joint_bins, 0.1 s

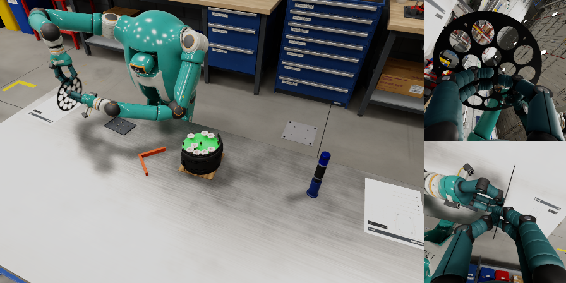R joints 99 76 -66 115 106 -95 132, 412 -226 293, 0 0 -100, 35 -94 0, 0, tips 0 -1 143, 12 3 145, -12 1 145. L joints 47 6 -41 87 -69 28 -39, 424 -243 235, 10 -98 17, 60 20 78, 5, tips 0 12 130, 12 -10 131, -12 -10 131. Torso joints 466. Base. Camera 1238 871 1007, -68 -31 -67, -41 91 -1

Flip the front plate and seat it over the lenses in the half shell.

128 128 128 128 128 128 128 0 128 128 128 128 128 128 128 128 128 128 128 128 128 128 128 128 6 128 128 128 128 127 128 128 127 128 128 128 128 128
